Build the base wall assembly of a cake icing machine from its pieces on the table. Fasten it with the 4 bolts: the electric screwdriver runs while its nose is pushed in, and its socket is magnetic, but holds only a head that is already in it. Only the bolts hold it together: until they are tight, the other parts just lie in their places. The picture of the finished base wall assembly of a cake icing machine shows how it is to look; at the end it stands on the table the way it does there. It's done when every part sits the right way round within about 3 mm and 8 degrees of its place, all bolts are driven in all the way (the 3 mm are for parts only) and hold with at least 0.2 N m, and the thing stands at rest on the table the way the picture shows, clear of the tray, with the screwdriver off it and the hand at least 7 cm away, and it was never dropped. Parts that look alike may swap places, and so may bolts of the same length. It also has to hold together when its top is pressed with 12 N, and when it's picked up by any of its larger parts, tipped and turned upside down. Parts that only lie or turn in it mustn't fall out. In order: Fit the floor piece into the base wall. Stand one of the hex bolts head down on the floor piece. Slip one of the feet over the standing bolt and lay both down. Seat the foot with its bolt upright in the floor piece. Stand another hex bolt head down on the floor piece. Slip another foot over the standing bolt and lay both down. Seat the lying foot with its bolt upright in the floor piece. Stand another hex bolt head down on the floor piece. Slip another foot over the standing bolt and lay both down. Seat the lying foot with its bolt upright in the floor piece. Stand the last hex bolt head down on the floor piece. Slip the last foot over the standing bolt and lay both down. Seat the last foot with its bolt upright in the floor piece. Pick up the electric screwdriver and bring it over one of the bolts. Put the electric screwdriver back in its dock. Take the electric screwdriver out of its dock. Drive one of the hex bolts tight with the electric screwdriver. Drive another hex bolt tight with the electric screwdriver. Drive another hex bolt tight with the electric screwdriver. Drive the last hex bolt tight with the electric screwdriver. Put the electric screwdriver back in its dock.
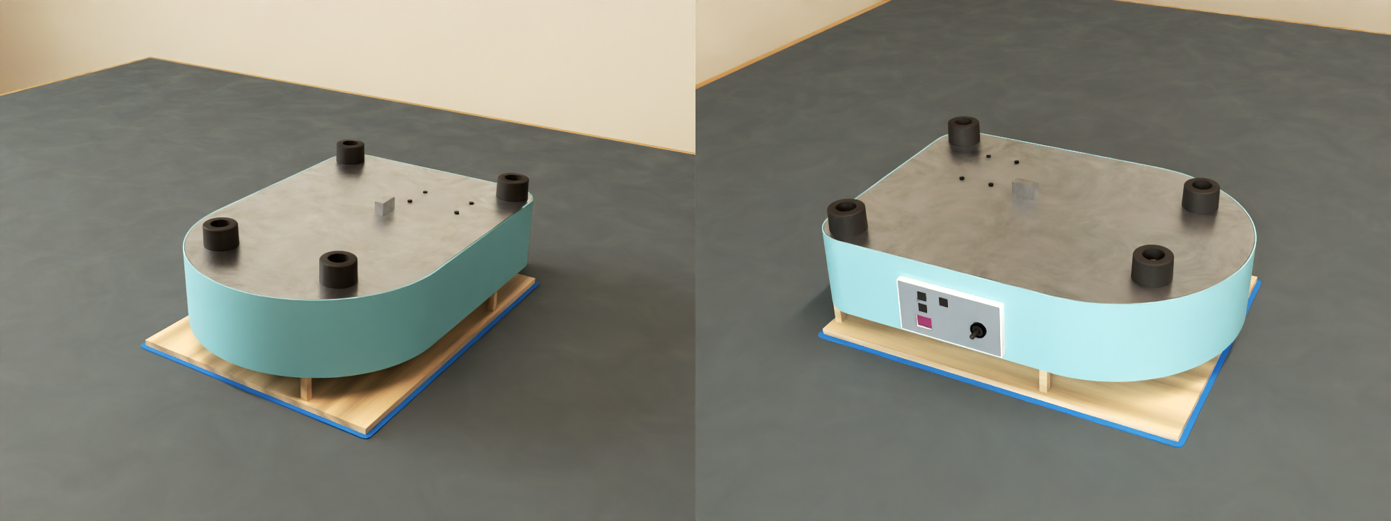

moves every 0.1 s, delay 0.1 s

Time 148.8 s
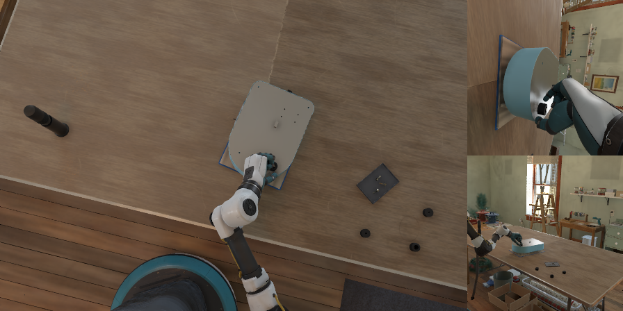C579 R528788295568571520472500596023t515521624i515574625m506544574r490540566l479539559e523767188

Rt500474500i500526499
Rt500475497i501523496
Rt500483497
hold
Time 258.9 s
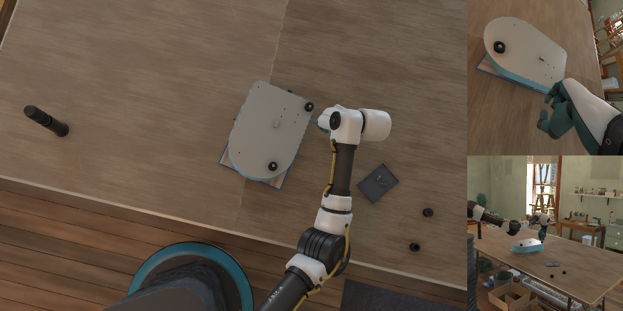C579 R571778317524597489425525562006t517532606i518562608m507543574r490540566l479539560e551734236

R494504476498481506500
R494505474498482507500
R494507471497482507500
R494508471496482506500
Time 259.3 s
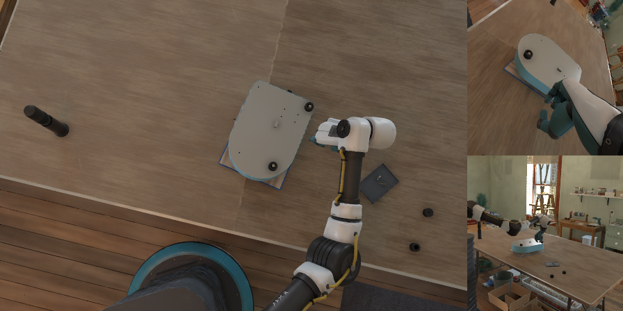C579 R569781307517598492409519536006t518532607i518562608m507543575r490540566l479539560e556732231

R493508470496482506500
R493510467496482507500
R494510464495482507500
R494511462494482507500
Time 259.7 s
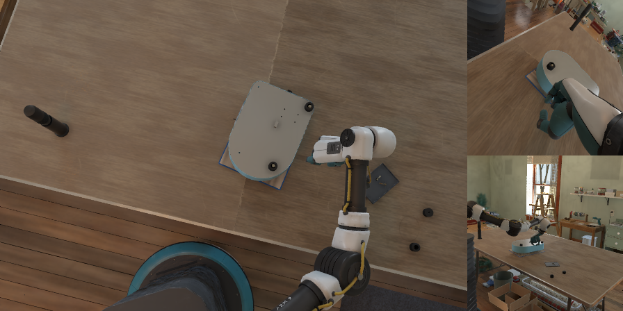C579 R566785295511599490401512511006t518532607i518562608m507543575r490540566l479539560e560731225

R495512462494483507500
R494512462494484508500
R495513467494487506500
R495515480496493504500
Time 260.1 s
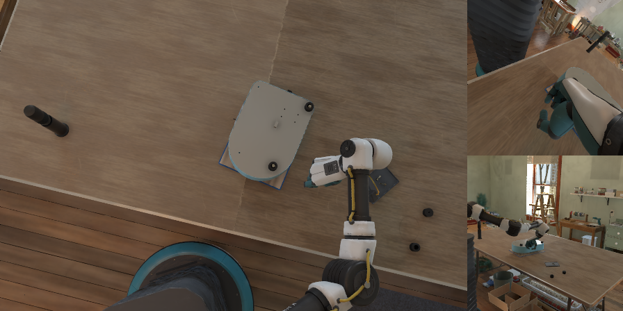C579 R564791280504599484401502487006t518532607i518562608m507543575r490540566l479539560e564729220

R496513491
R497507497
hold
hold
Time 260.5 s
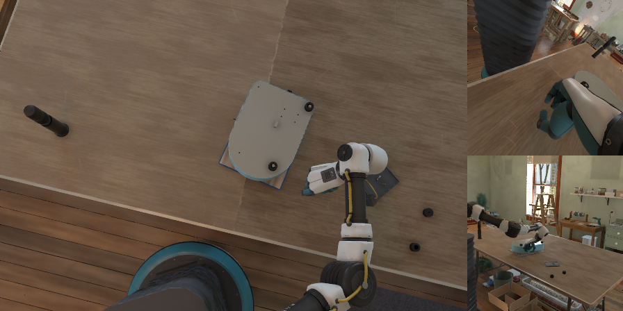C579 R563795277502598482401499483006t518532607i518562608m507543575r490540566l479539560e563732218

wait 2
B499499501
B498497502
B495495504
B492493506
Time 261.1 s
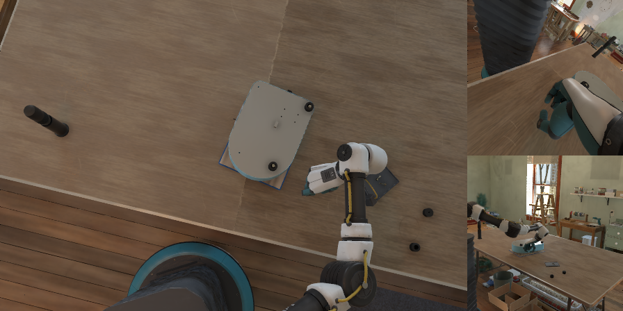C579 R563795277502598482402499483006t518532607i518562608m507543575r490540566l479539560e564732218

R500498498 B490490508
B488487510
B485484513
B483482515
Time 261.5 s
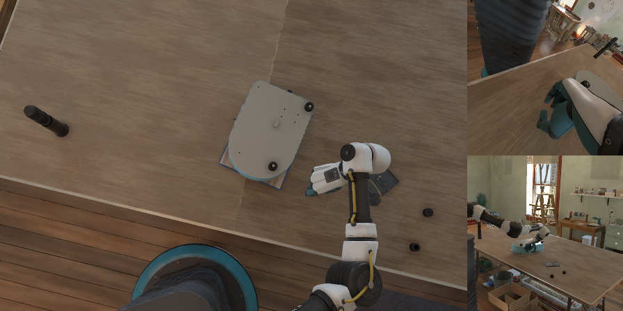C579 R566795277503598482402499481006t518532607i518562608m507543575r490540566l479539560e568732218

B481480516
B479478517
B477476519
B475475520
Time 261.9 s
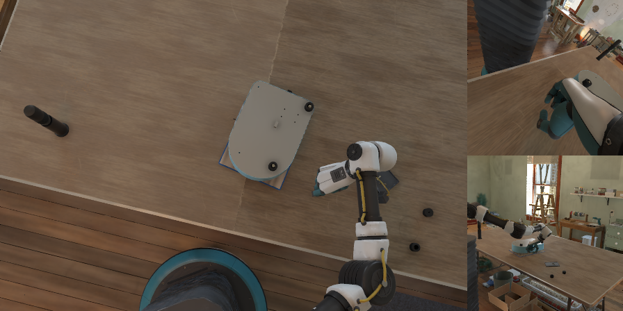C579 R570795277504598482403499476006t518532607i518562608m507543575r490540566l479539560e576732219

B474473522
B473471523
B472470524
B470469525
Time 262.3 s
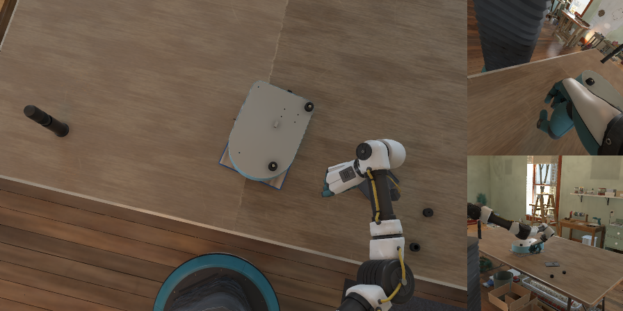C579 R578795277505598482405499469006t518532607i518562608m507543575r490540566l479539560e586732220

B469468526
B469467526
B469466526
B468466527
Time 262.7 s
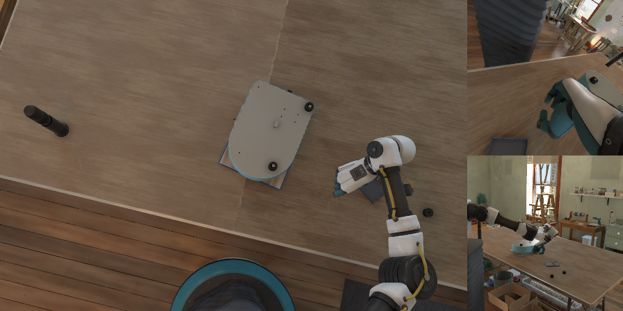C579 R585795278506598482407499463006t518532607i518562608m507543575r490540566l479539560e599732221

B468467527
B469467526
B469467526
B469467526
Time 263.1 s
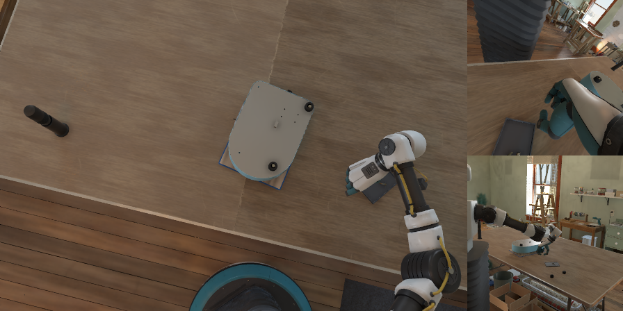C579 R595795280508598483411499455006t518532607i518562608m507543575r490540566l479539560e612732224

B470468526
B471469525
B473471523
B473472522
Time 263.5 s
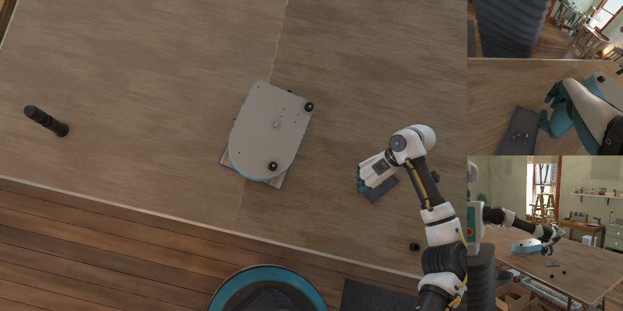C579 R604795283509598484415499448006t518532607i518562608m507543575r490540566l479539560e625732228

B475474521
B476475520
B478477518
B480479517
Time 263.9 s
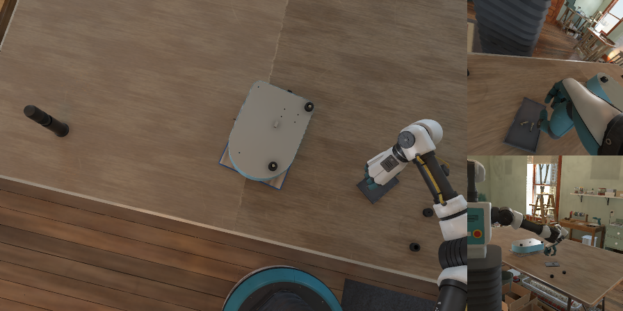C579 R610795285510598484418499443006t518532607i518562608m507543575r490540566l479539560e635732232

B482482515
B484484513
B487486511
B489489509
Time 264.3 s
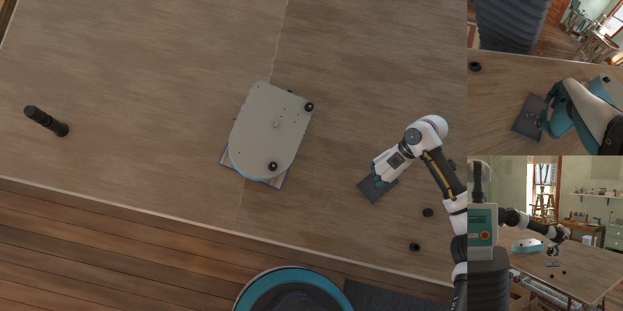C579 R615795287511598485421499439006t518532607i518562608m507543575r490540566l479539560e642732236

B491491507
B494493506
B497496503
hold
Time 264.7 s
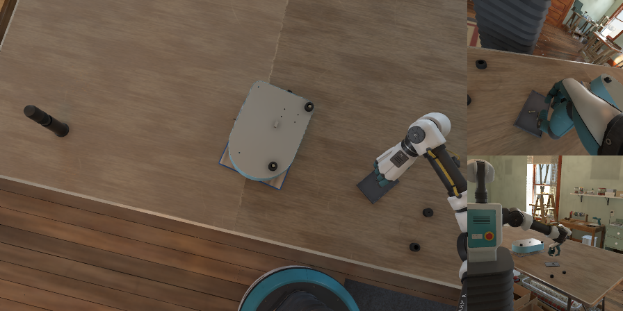C579 R617795288511598485422499437006t518532607i518562608m507543575r490540566l479539560e645732237

hold
hold
hold
hold
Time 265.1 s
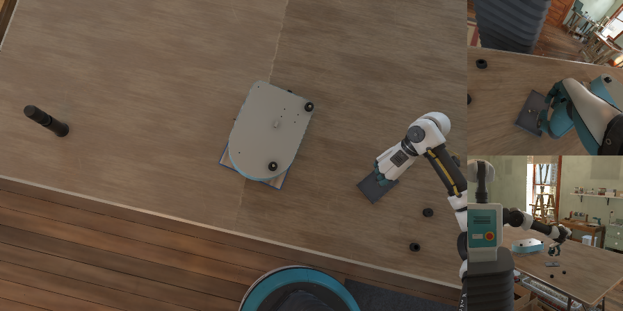C579 R617795288511598485422499437006t518532607i518562608m507543575r490540566l479539560e646732238

hold
hold
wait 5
R499501498
R498507498
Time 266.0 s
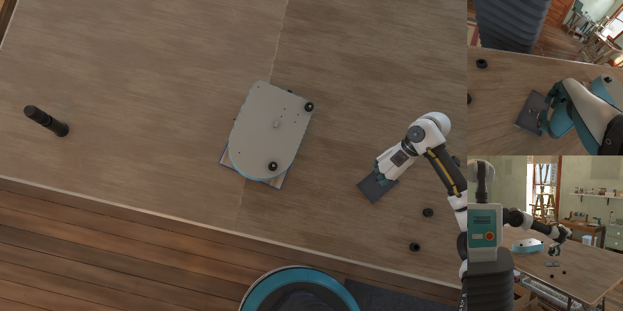C579 R617795288511598485422499437006t518532607i518562608m507543575r490540566l479539560e645732238

R497515497
R496522498500499500500
R496523498
R496519498
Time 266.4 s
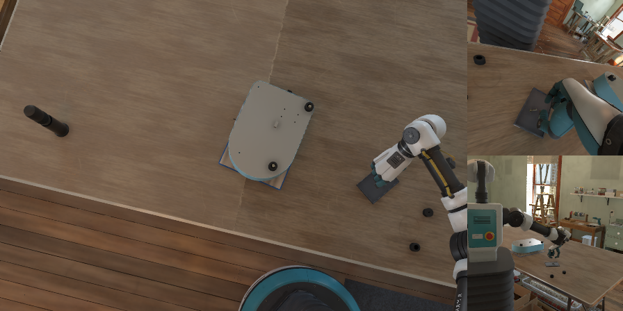C579 R616800288511598485422499437006t518532607i518562608m507543575r490540566l479539560e642737237

R497512498501499499500
R498505499
hold
hold
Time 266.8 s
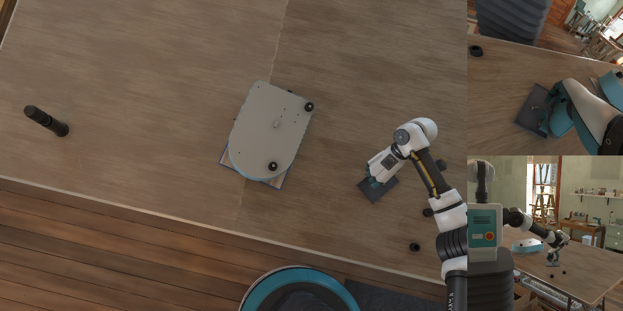C579 R615808288512598485423499436006t518532607i518562608m507543575r490540566l479539560e638742237

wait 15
R501499497
R502500496
R502501495
R502501495
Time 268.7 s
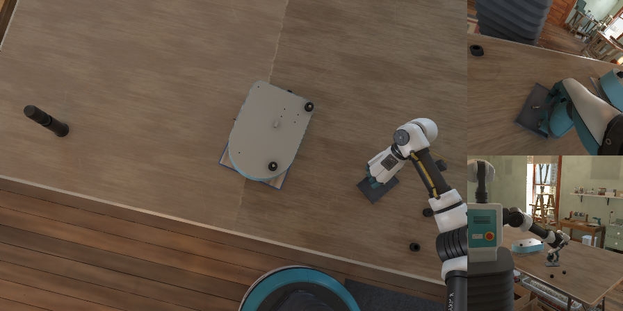C579 R615808288512598485423500436006t518532607i518562608m507543575r490540566l479539560e638742237

R502502495
R503502495
R502502495
R502502496
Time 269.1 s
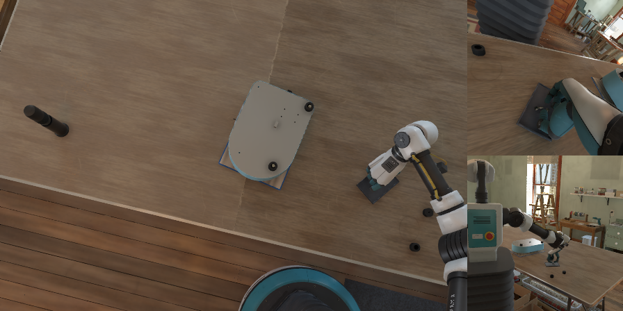C579 R616810286512598485423500436006t518532607i518562608m507543575r490540566l479539560e639742236

R501503497
R500503497
R500502498
R500501498
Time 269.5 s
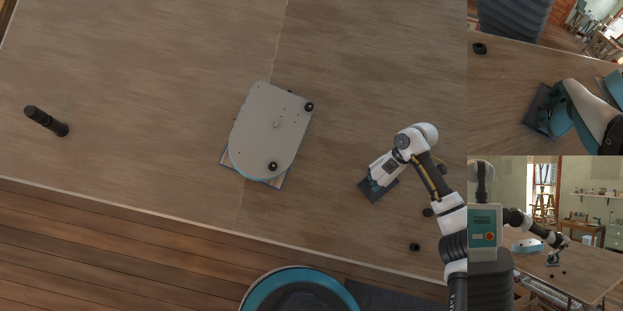C579 R617811286512598486423500436006t518532607i518562608m507543575r490540566l479539560e640742235

R500501498
R499501498
R499501499
R500501499
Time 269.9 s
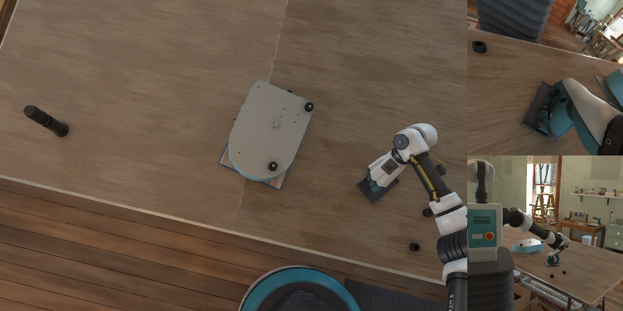C579 R617813286512598485423500436006t518532606i518562608m507543575r490540566l479539560e639743235

R500498498
hold
hold
hold
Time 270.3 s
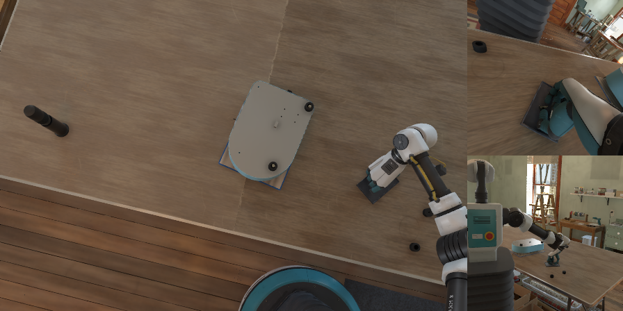C579 R617813286512598486423500436006t518532606i518562608m507543575r490540566l479539560e639743235

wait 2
Rt499500500
R500499499
R500500499i500499500
Rt500503499i500497499m500500499r500500499l500500499
Rt501505498i501495498m500500497r500500497l500500497
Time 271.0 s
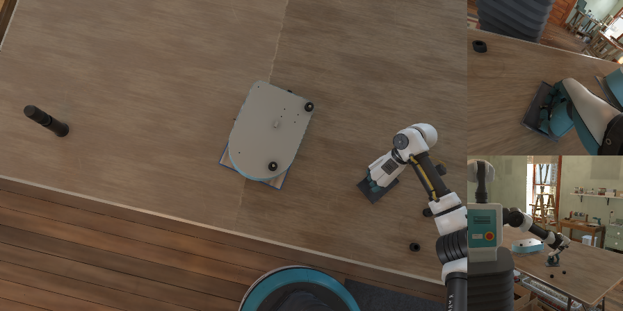C579 R617813286512598486423500436005t517532606i518562608m507543575r490540566l479539560e638743235

R499500498t501506498i501495498l501500497
Rm500500497r500500497
R500499498m500500497r500500497l501501498
Rt500502500i500498500m500500497l500500498
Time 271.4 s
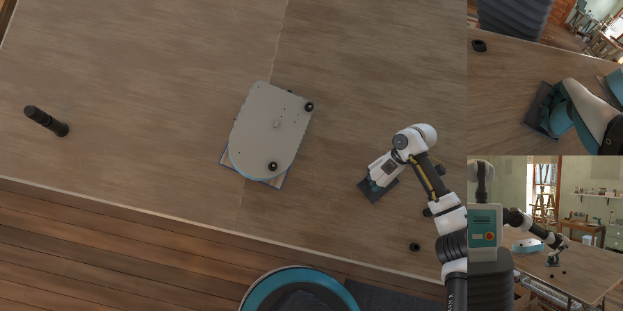C579 R617813286512598486423500436000t518538604i519557606m507543571r490540563l479539557e638743235

Rm500500497r500500497l500500498
Rt500502500i500498500m500500497r500500497l500500498
Rt500502500i500498500m500500497l500500498
Rm500500497r500501497l500501498
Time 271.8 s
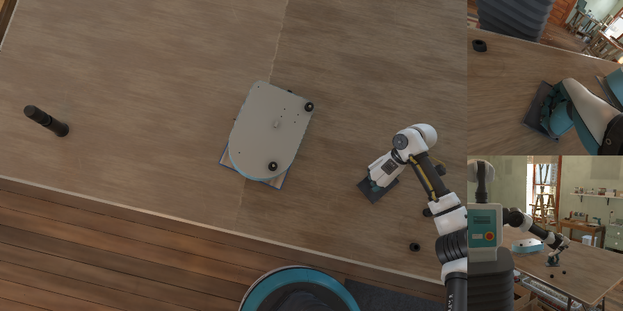C579 R617813286512598486423500436000t518540604i519555605m507544567r490540559l479540554e638743235

Ri500498500l500501498
Rt500502500i500497500m500501498
Rr500501499l500501499
Rt500503499m500501498
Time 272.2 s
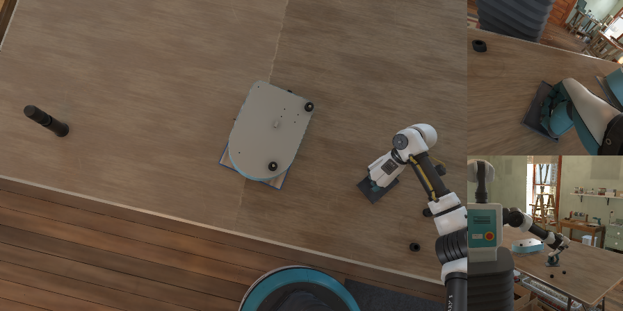C579 R617813286512598485423500436000t518540604i519555606m507544564r490541557l479541552e638743235

R500498499t500505498i501496498m500501500r500501500
R500495499i501495498m500500502r500501501l500499501
R500491499t500506497i501494497r500500502l500499502
R500486498t501507497i501493496m500499503
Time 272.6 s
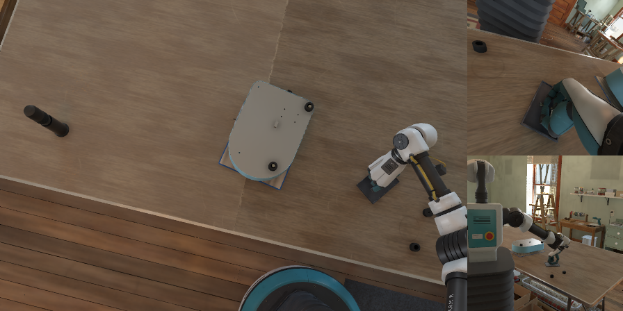C579 R617813286512598485423500436000t518540605i519554607m507545564r490542557l479541552e638743235

R499484498500500501500i501492496
R500485497t501508496
R500488498t501509496i502491495
R500492498t501510495i502491494m500500499
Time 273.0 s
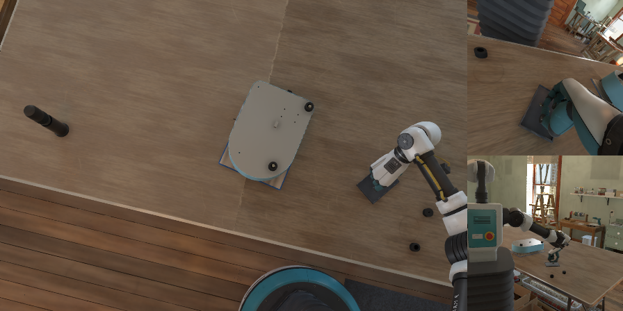C579 R617808286511598486423499436000t518541605i519554607m507544567r490542559l478541553e642740235

Rt501511494i502490493
Ri501489492
Rt502511493i501488492r500500499l500500499
Rt502512493m500501499
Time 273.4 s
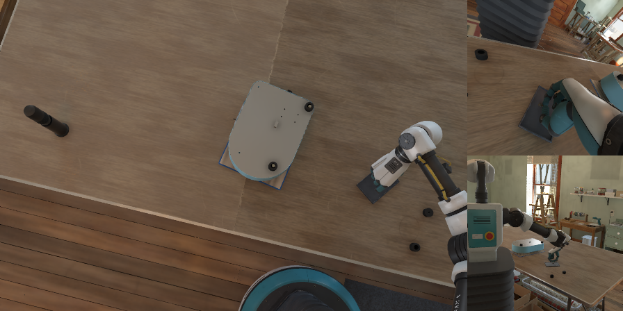C579 R617807285511598485423499436000t517541606i520554608m507544566r490542559l478541553e643738236

Rt503512492i502487491
Rt503513492r500501499
Rt503514491i503486490m500500499l500501499
hold
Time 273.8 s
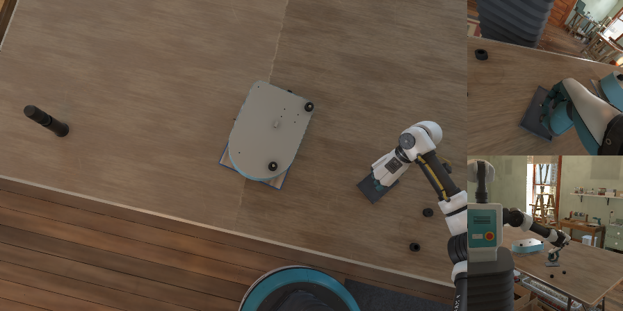C579 R617807286511598485423499436000t517541606i519554608m507545565r490542558l478541552e643738236

Rt503515490i503485489m500500499r499500499
hold
Rm500500499
Rr500501499
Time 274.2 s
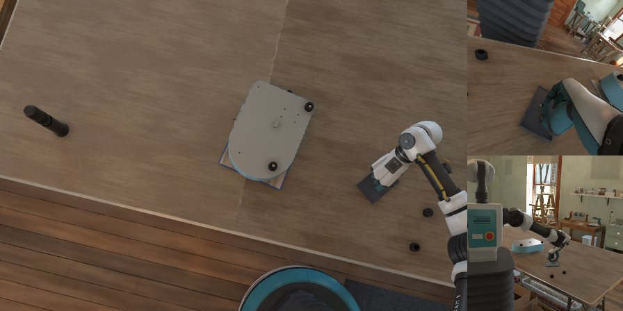C579 R617807286511598485423499436000t517541606i519554608m507545563r489543557l478542551e643738236

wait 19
Rt504515491
hold
hold
hold
hold
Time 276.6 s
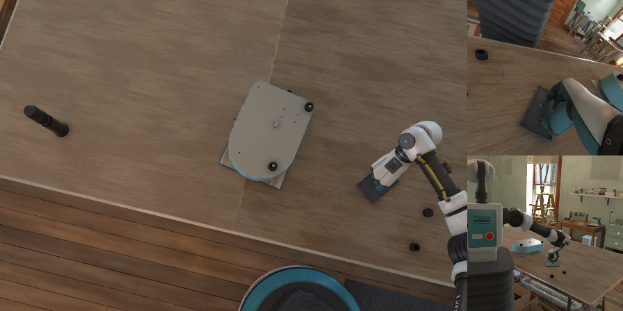C579 R617807286511598485423499436000t518541606i519554608m507545563r490543556l478542551e643738236

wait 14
R495497500501500500500
R486496503503499501500
R473494507506497503500
R460491509509496505500
